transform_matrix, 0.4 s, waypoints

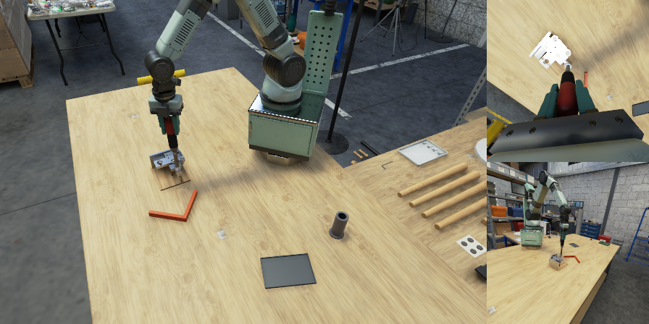R 308 -328 241, 0 0 -100, -26 97 0, 32. Camera 1030 166 841, -71 -24 -66, -32 95 1
matrix: -0.967 -0.256 0.003 0.308 -0.256 0.967 0.002 -0.328 -0.003 0.001 -1.000 0.241; gripper: 0.032

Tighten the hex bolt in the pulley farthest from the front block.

matrix: -0.967 -0.256 0.001 0.308 -0.256 0.967 -0.002 -0.328 0.000 -0.003 -1.000 0.235; gripper: 0.000
